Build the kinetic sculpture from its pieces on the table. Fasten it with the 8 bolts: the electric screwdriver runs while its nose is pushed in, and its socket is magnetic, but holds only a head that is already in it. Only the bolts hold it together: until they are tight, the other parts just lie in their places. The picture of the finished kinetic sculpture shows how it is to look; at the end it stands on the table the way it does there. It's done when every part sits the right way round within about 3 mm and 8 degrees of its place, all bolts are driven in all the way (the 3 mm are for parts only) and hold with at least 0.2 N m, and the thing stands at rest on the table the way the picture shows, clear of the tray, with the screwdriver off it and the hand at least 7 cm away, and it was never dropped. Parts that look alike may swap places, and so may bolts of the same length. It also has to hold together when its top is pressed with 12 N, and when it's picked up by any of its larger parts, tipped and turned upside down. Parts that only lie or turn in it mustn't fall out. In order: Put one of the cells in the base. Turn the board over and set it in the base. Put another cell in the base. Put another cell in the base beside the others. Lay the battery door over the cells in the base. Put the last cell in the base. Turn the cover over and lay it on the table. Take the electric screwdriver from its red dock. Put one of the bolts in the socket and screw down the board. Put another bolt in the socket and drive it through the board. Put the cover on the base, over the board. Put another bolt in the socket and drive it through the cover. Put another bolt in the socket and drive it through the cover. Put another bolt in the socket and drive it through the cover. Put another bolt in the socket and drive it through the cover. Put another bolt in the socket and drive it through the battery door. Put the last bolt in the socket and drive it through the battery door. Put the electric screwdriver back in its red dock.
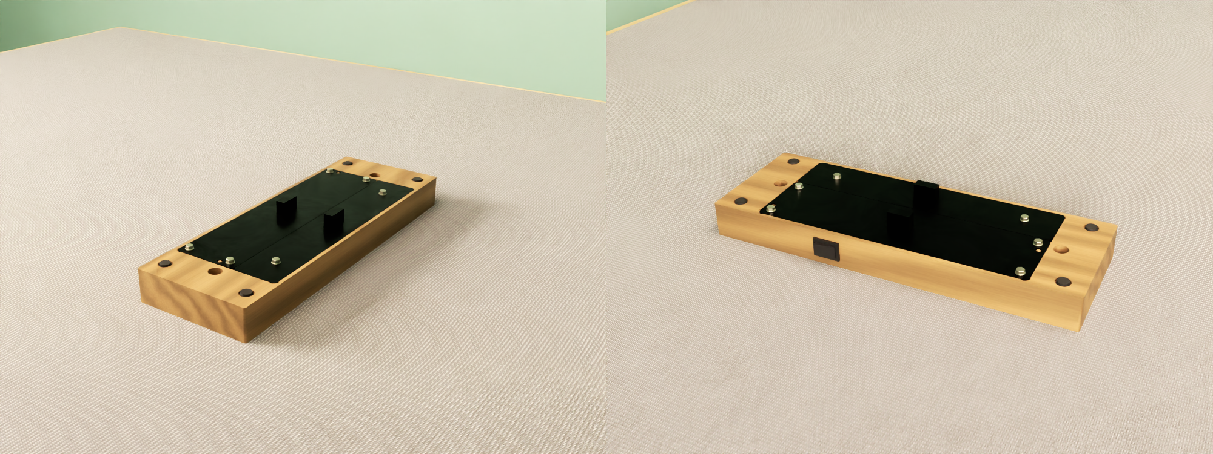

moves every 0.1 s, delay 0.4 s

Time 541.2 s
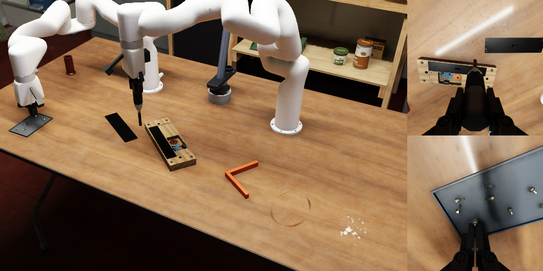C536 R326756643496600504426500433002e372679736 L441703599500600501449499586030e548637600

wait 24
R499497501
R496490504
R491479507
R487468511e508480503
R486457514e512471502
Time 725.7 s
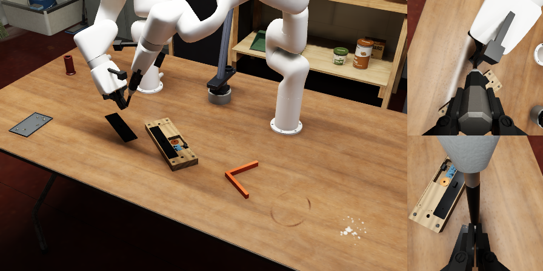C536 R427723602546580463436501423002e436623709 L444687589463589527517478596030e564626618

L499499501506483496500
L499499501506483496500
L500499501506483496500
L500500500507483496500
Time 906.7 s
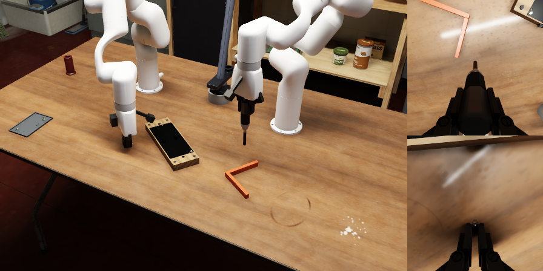C536 R428761595495600498537500407008e422632675 L535711576500600500426500568030e620635640

R499502501
hold
hold
R499501500
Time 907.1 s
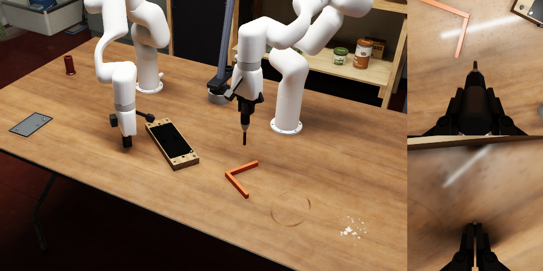C536 R428761595496600498537500407003e422632674 L535711576500600500426500568030e620635640

R499498500
R499495500
R500492499
R501491499
R500492499
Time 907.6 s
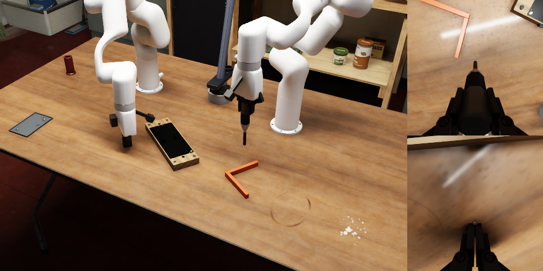C536 R428761595496600498537500407002e422632675 L535711576500600500426500568030e620635640

R499494499
hold
hold
hold
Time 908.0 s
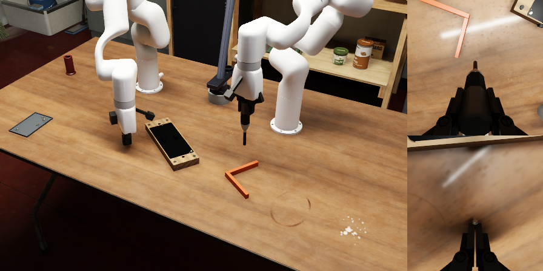C536 R428758595495600498537499407002e423631676 L535711576500600500426500568030e620635640

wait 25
R500498500 L498499500
R500492499 L493497500
R499484499499502499500 L485494501500502500500
R500473499497507495500 L472488503500507500500
R500465500494513490500 L460484506500512500500
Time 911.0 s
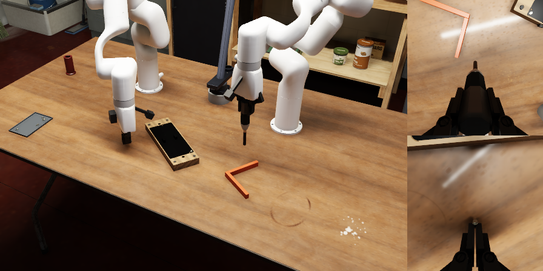C536 R428757595495600498537500407002e423631677 L535711576500600500426500568030e620635640

R501462501492517486500 L453483505500517500500
R499463502492520483500 L452484504500520500500
R499462502492522481500 L449483504500523501500
R500464502494521480500 L451481504501522503500
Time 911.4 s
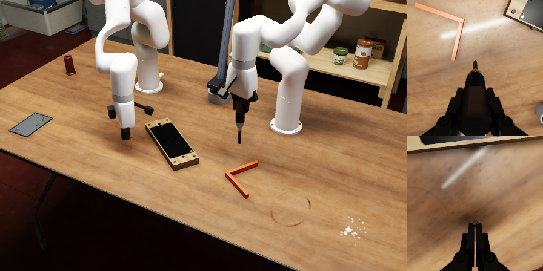C536 R428750595498600496533497406002e426628682 L529709576500600500429500571030e616632637

R500463501495520479500 L449480505503522507500
R499463502496520478500 L448478505505522511500
R498465505497520477500 L449479505506522513500
R494472511498519476500 L450479505506521514500
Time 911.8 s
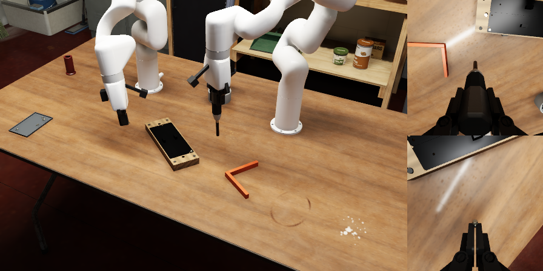C536 R428734596517597482503481402002e437624695 L509702579500600500452500588030e602626628

R489487520499517476500 L450479504505521515500
R488501524500516475500 L448479504504521516500
R497514515500514477500 L449481504503521517500
R506520504501511481500 L450484505502519516500
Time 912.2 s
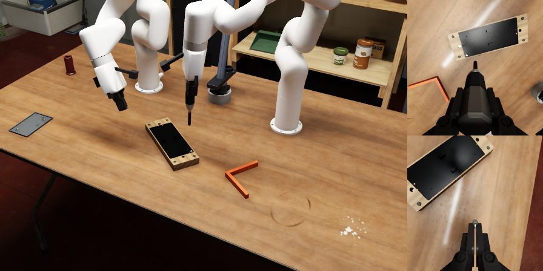C536 R427719597537587467468479408002e446623704 L487693581489599508483490598030e589623624

R509519498501507489500 L451488506501514514500
R507512495500503496500 L458494507501509511500
L473502505501505506500
L488506501
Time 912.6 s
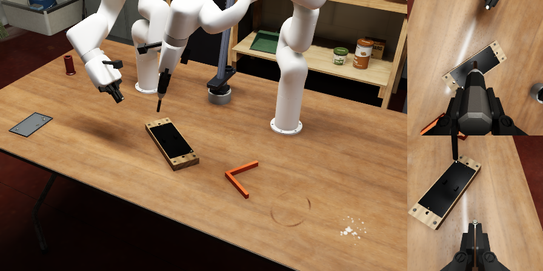C536 R424718604555570455442493419002e446623706 L465685584473594521518484597030e577623622

R499500500 L496504500
hold
hold
hold
